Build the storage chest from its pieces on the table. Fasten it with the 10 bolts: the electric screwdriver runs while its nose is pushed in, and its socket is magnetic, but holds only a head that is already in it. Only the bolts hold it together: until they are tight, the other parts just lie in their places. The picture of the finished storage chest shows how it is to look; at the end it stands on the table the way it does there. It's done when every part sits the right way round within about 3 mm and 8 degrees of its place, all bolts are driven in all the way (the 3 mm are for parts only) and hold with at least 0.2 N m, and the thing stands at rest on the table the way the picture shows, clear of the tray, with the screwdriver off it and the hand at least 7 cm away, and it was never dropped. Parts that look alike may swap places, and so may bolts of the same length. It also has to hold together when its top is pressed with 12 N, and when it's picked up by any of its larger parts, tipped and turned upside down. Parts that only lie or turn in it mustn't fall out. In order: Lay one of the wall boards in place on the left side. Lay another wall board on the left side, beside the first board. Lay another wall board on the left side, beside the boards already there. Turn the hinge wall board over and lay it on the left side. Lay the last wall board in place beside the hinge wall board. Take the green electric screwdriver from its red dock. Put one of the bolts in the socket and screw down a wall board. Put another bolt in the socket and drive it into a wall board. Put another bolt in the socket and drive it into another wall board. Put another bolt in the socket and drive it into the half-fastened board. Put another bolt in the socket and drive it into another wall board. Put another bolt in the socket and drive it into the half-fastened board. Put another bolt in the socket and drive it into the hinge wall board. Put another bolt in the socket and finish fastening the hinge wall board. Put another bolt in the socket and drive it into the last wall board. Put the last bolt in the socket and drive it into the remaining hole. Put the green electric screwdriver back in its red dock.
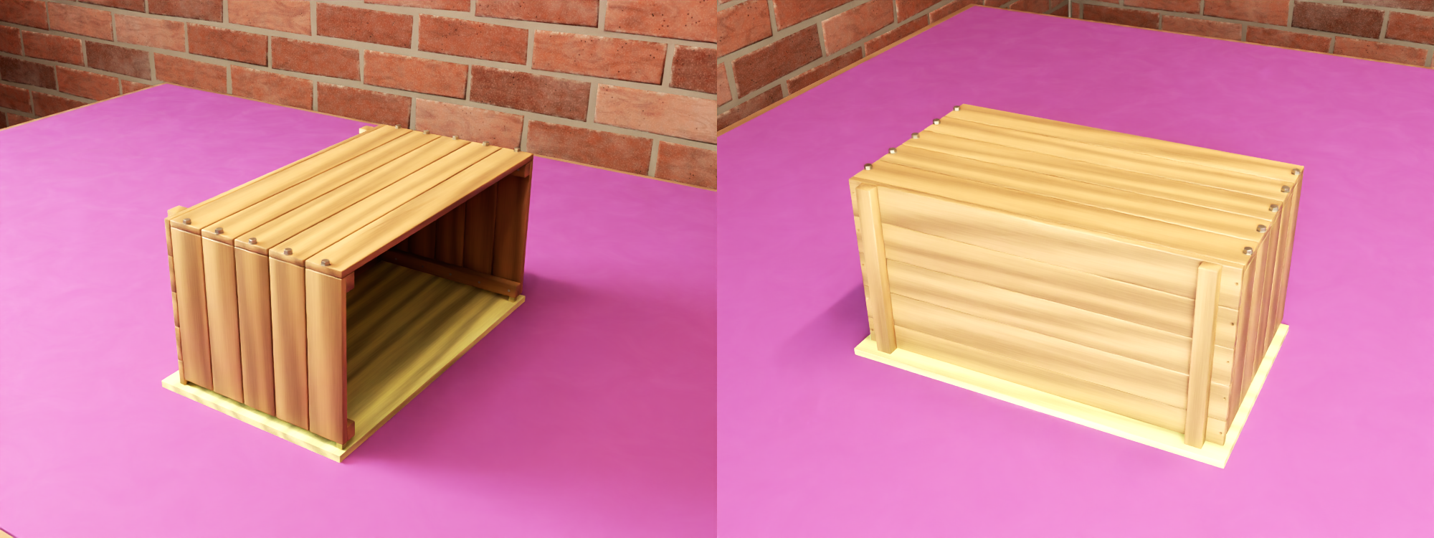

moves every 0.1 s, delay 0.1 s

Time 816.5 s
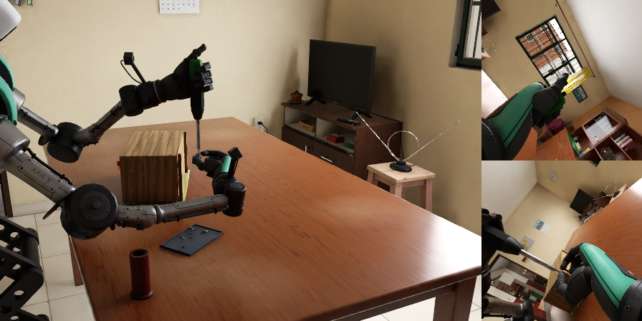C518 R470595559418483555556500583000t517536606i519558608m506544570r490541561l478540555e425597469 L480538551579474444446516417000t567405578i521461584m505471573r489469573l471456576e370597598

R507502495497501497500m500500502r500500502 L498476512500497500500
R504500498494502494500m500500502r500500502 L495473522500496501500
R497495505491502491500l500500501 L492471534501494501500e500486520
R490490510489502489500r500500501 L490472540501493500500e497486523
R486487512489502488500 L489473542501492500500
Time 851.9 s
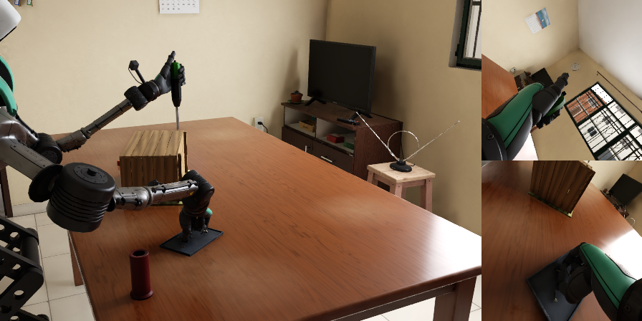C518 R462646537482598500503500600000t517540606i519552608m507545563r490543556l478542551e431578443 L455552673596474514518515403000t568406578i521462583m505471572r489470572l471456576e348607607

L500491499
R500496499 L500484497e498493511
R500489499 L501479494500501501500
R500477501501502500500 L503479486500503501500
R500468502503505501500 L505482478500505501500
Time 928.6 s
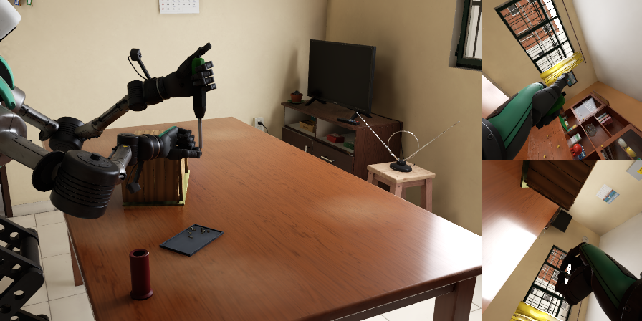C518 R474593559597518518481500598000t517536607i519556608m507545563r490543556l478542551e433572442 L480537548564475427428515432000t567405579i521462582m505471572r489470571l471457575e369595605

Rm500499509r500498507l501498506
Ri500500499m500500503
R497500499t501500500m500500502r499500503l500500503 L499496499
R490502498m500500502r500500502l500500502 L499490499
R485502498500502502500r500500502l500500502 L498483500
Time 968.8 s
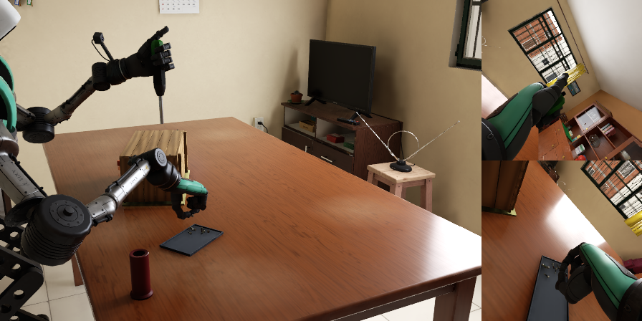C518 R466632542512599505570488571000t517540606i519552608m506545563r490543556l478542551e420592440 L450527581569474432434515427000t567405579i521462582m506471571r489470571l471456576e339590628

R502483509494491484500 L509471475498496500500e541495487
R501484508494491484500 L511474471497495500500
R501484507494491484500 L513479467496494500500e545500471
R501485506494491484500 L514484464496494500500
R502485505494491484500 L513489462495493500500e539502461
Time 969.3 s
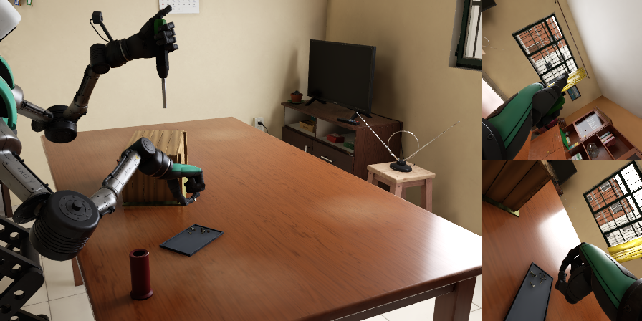C518 R468623546540592499552479583000t517540606i519552608m506545563r490543556l478542551e422591443 L456513569574470439439511421000t567405579i521462582m505471571r489470571l471456576e360589619

R501485505494491484500 L512495463495493500500
R502484506494491484500 L511499463495493499500e528503459
R501484508494491485500 L511503463496492500500
R500485509494491485500 L510506463497492500500e520501461
R500485507494491484500 L508508463498493501500e516498467
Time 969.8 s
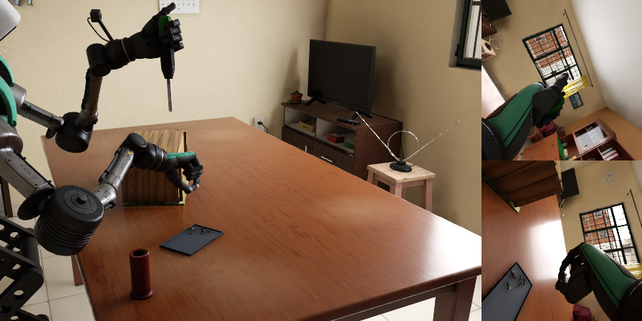C518 R470615550564577498531477592000t517540606i519552608m506545563r490543556l478542551e424589444 L463511550580465452450505414000t567405579i521462582m505471571r489470571l471456576e377590598

R500486506494491484500 L507511464499493501500e515490478
R501486506494491484500 L507514466501493502500e515483489
R501486507494491484500 L507519468503494502500e515479496
R502487507494491484500 L507523471504494503500e513479498
R503486507494491484500 L507526474506495503500e512478499
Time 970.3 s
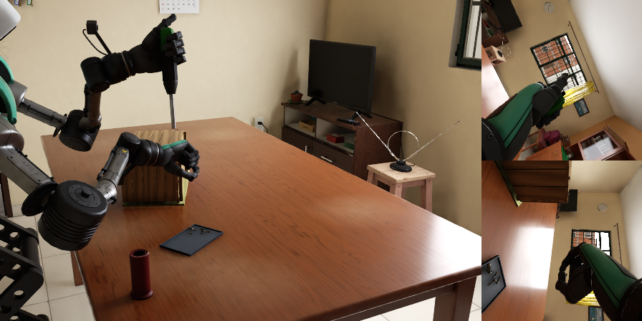C518 R472607553583555502510481598000t517540606i519552608m506545563r490543556l478542551e426587444 L467518532586465462461504408000t567405579i521462582m505471571r489470571l471456576e385585587

R503485506494491484500 L506527476507495503500e511478499
R502485505494491485500 L506528479507496504500e510480499
R502484506494491485500 L504524483507496504500e508482497
R502485506494491485500 L503519487506497503500e506485497
R502488505495492487500 L502514490504498503500e505489497
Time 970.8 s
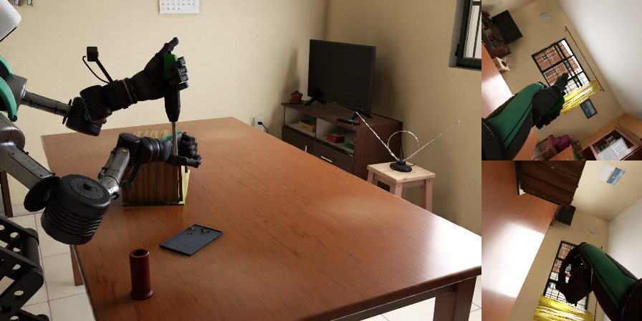C518 R474598557594531512490492599000t517540606i519552608m506545563r490543556l478542551e428584443 L471533521590473467469513406000t567405579i521462582m505471571r489470571l471456576e390575586

R502491503497495491500 L501509494503499502500
R501495501498497495500 L500503497
hold
R499500500500500500500
hold
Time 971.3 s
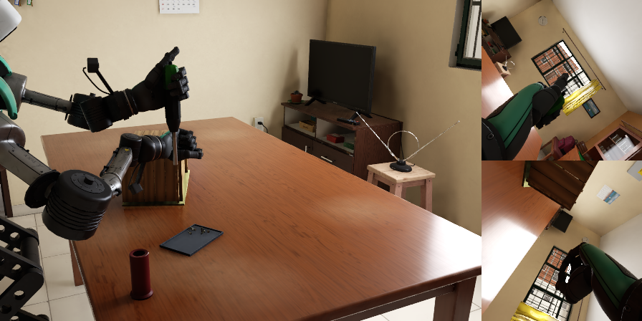C518 R474594559597518519481500598000t517540606i519552608m506545563r490543556l478542551e429581442 L471537518591476467471516406000t567405579i521462582m505471571r489470571l471456576e392572585

Rt501504498
L500499500500500501500
hold
hold
hold
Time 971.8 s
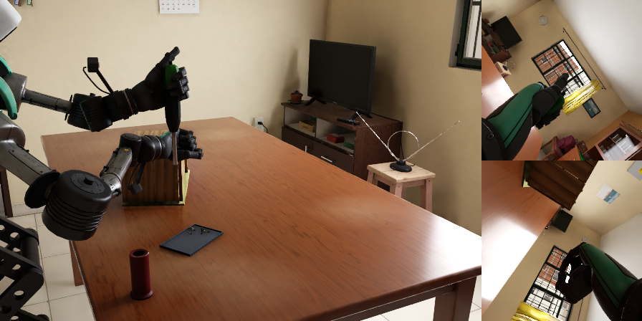C518 R474594559597518518481500598000t517540606i519552608m506545563r490543556l478542551e429582442 L471537518591476467470516406000t567405579i521462582m505471571r489470571l471456576e392572585

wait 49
L499498500
R500499500 L500493501500501501500e502489504
R500499500501500500500 L501485502500502501500e504479509
L500471505501505501500e504469515
R499500500501500501500 L500460508501507501500
R499498501502500501500 L501450510500508500500e499487514
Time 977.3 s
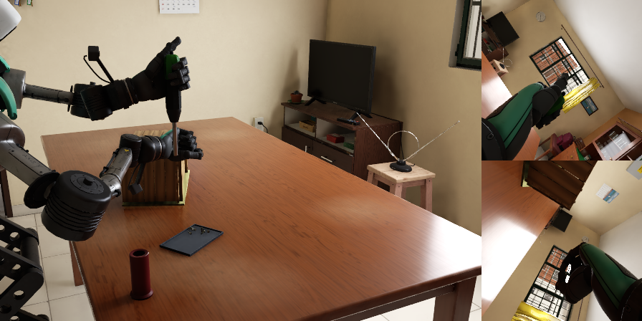C518 R475594559597518518481499598000t517540606i519552608m506545563r490543556l478542551e429582442 L472529519590476463466516407000t567405579i521462582m505471571r489470571l471456576e393565588

L503448510500509501500
R500499500501500500500 L504446512501510501500
R500498500501500500500 L505446515501510500500e497478517
R499499500502500500500 L505450521500510500500
L506455526500511500500e491481525
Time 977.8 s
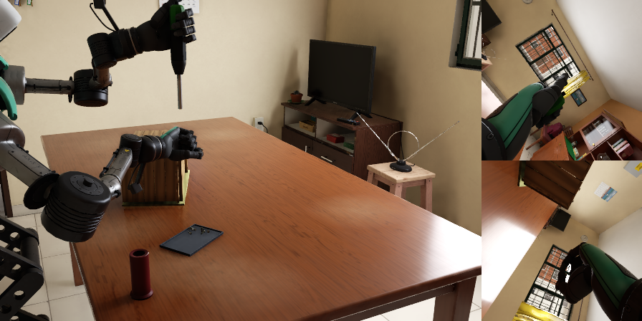C518 R475594559596519519481496598000t517540606i519552608m506545563r490543556l478542551e428582442 L474503525582476449451516414000t567405579i521463582m505471571r489471571l471456576e392557595

R499500499501500501500 L508476533500512501500
R499500500501500501500 L510502539500512501500
R499500500 L510529536501511501500i500501497e479538527
L509543527501511500500e480555513
L507550517500510500500e480560501
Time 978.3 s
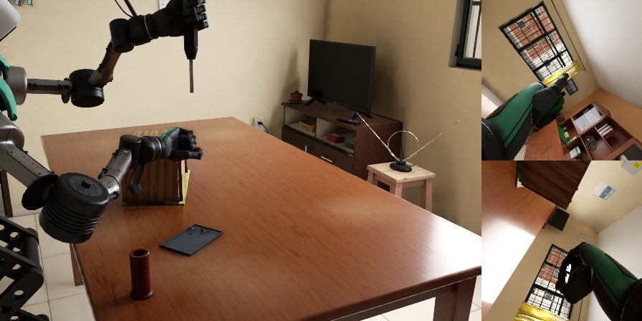C518 R474594559596519519481494598000t517540606i519552608m506545563r490543556l478542551e428583442 L478502541570477433435515426000t567405579i521463582m505471571r489471571l471457575e385559609

L504550513500510500500m500498495
L502547510500509500500
L502545508500508500500
L502539505501505500500e484529495
L501533503501503500500
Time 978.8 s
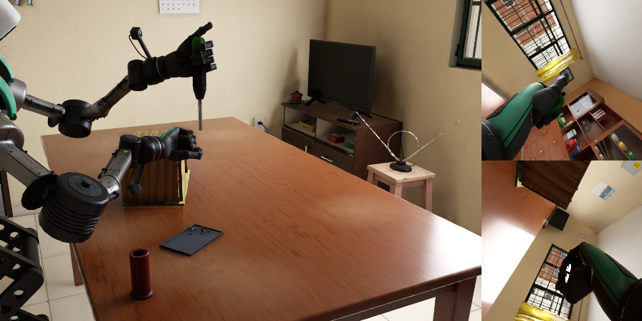C518 R474594559596519519481494598000t517540606i519552608m506545563r490543556l478542551e428583441 L480527546559476423424515437000t567405579i521463582m506471571r489471571l471457575e374582611

L500524500
L499516500
L498507499
hold
L499499499
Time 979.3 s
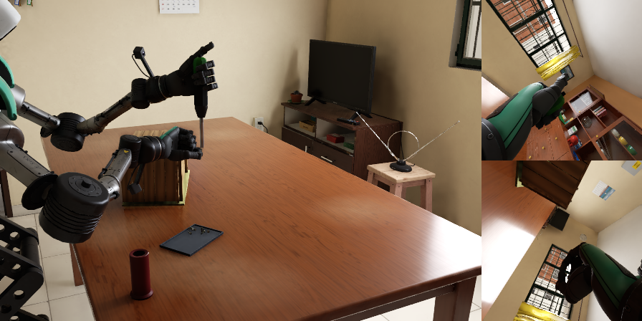C518 R474594559596519519481494598000t517540606i519552608m506545563r490543556l478542551e428583442 L480537547558476422423516438000t567405579i521463582m506471571r489471571l471457575e369592607

hold
hold
hold
hold
hold
hold
hold
hold
hold
hold
hold
hold
hold
hold
hold
hold
hold
Ri501495497
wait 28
L498499500501502500500
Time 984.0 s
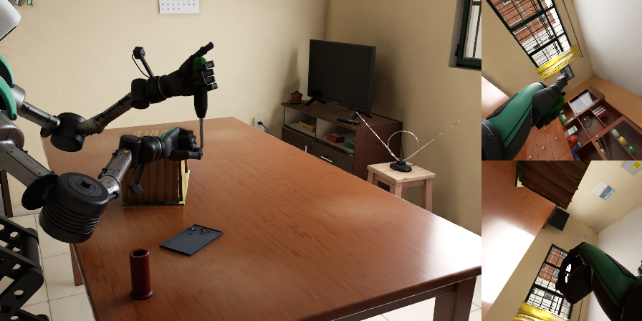C518 R474594559596519519481494598000t517540606i519552608m506545563r490543556l478542551e428583442 L480537547558476422423516438000t567405579i521463582m506471571r489471571l471457575e369592607

L497500501501504500500
L497501501501505501500
L498500501501504501500
L498499500500503500500
hold
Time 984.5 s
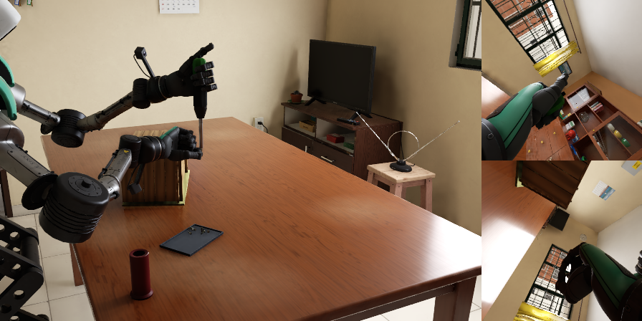C518 R474594559596519519481494598000t517540606i519552608m506545563r490543556l478542551e428583442 L479537547553477418419516443000t567405579i521463582m506471571r489471571l471457575e368590610

hold
hold
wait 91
Rt502504499 L500500500
L499502500
L500502500501498500500
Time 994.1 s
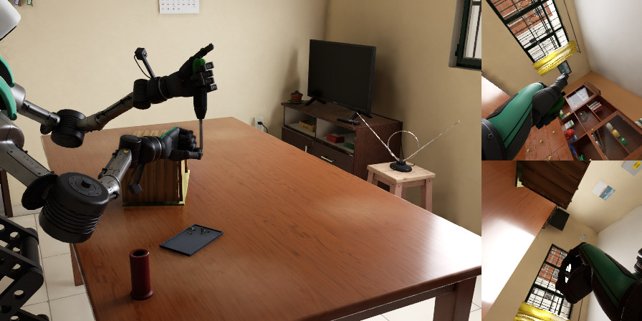C518 R474594559596519519481494598000t518540606i519552608m506545563r490543556l478542551e428583442 L479538547552476418419515444000t567405579i521463582m506471571r489471571l471457575e368590611

Rt500504498 L502500501501495500500
L502499500501494501500
L500499499501494501500
L498498499501497500500
L497499498500502500500
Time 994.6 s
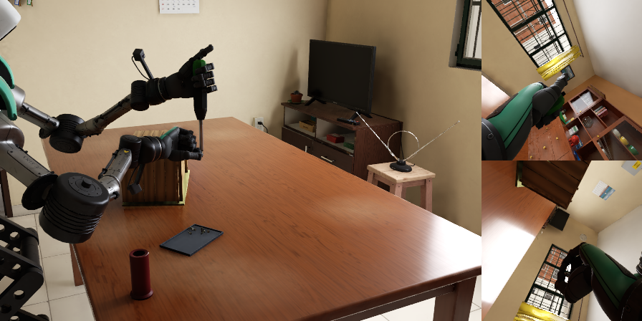C518 R474594559596519519481494598000t519540607i519552608m506545563r490543556l478542551e428583442 L480538548559477422423516438000t567405579i521463582m506471571r489471571l471457575e368593607

L496499498500507500500
L497500498501510500500
L498500499501510500500
L499500500500508501500
hold
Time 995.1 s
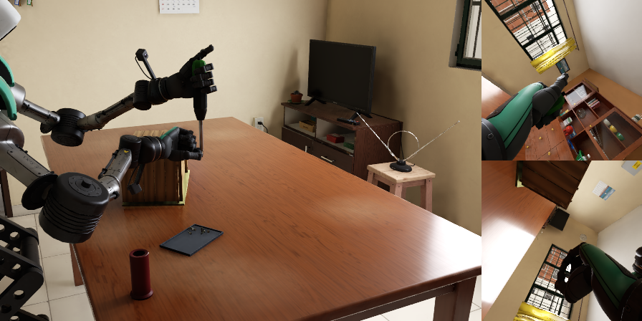C518 R474594559596519519481494598000t519539607i519552608m506545563r490543556l478542551e428583441 L478538547548476415416516448000t567405579i521463582m506471571r489471571l471457575e368589612

L500500500501498500500
L500500500501495500500
L499500500501494500500e500509493
L499499500500495500500
L500499500
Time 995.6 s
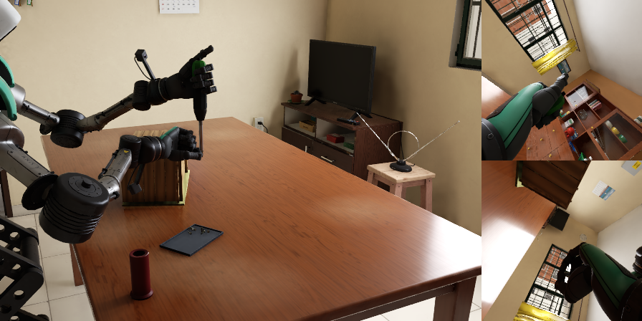C518 R474594559596519519481494598000t519539607i519552608m506545563r490543556l478542551e428583442 L478539547551477417418516445000t567405579i521463582m506471571r489471571l471457575e368590611

Rt499504497 L501496500
L500495500
R499499500
L499497500
hold
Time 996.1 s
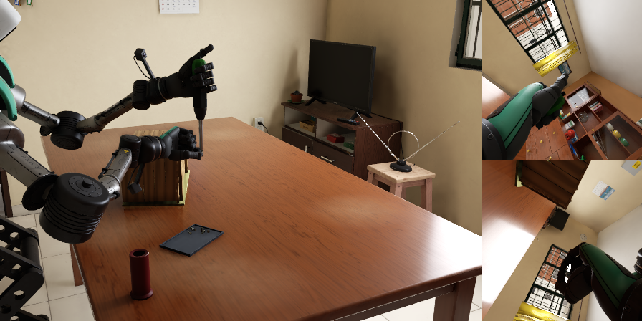C518 R474593559596519519481494598000t518539606i519552608m506545563r490543556l478542551e428583442 L479538547553476418419516443000t567405579i521463582m506471571r489471571l471457575e368591610

hold
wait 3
Ri501496498
hold
hold
Ri500496497
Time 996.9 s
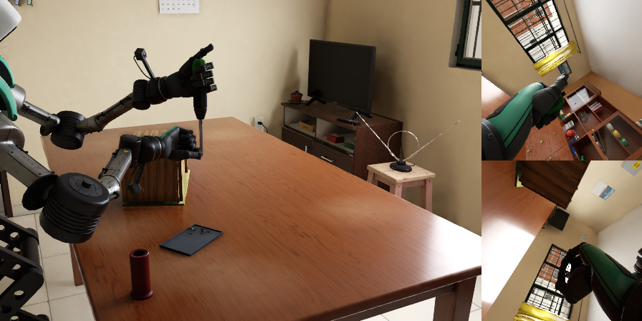C518 R474593559596519519481494598000t518539606i520552608m506545563r490543556l478542551e428583442 L479538547553476418419516443000t567405579i521463582m506471571r489471571l471457575e368591610

hold
hold
hold
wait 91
L499499499
L500501499501501501500
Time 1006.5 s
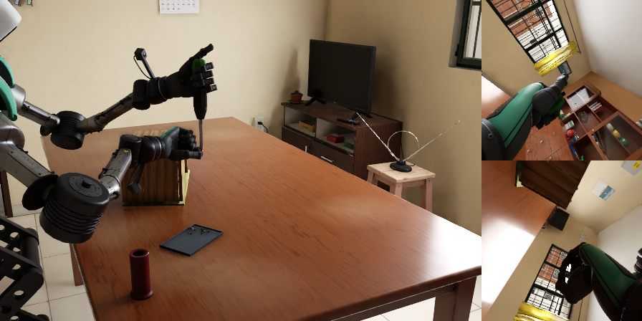C518 R474593559596519519481494598000t517539606i519552608m506545563r490543556l478542551e428583442 L479538547553476418419516443000t567405579i521463582m506471571r489471571l471457575e368591610

L501502499501499501500
L502500502501495500500e500505494
L502499502501491500500e500510488
L501499501501490500500
hold
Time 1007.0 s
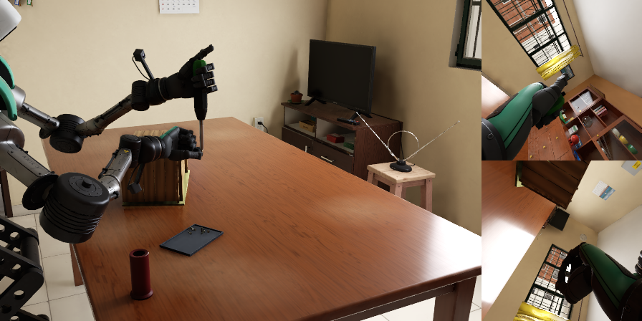C518 R474594559596519519481494598000t518539606i519552608m506545563r490543556l478542551e428583442 L480539548559477423424516437000t567405579i521463582m506471571r489471571l471457575e368593607

L497500498500502500500
L496499497500508500500
L497499498500510500500
L498499499500510501500
L498499499501510501500
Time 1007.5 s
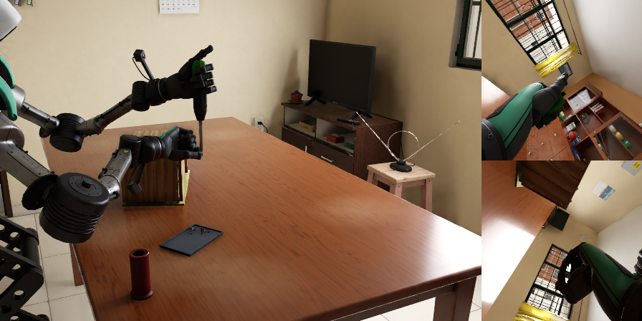C518 R474593559596519519481494598000t518539606i519552608m506545563r490543556l478542551e428583442 L479539547553476419420516443000t567405579i521463582m506471571r489471571l471457575e368592608

L497499499501511500500
L497499500501511500500
hold
L499498500501498500500m500498495
L500499499501492500500i500501497
